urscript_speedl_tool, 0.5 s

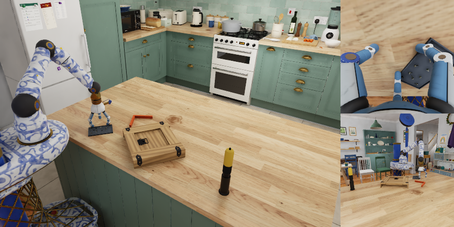R -458 850 1403, -2 100 9, 24 9 -97, 90, tips 0 -53 147, 46 26 147, -46 28 147. Base. Camera 868, 0 49 87, 100 0 0

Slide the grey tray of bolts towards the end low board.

speedl(in_tool([0.000, -0.014, -0.007, 0.00, 0.00, -0.01]), a=5)
rq_move(84)
set_thumb([0.000, 0.000, 0.000])
set_index([0.000, 0.000, 0.000])
set_middle([-0.001, -0.003, 0.000])
set_base([0.000, 0.000, 0.000])
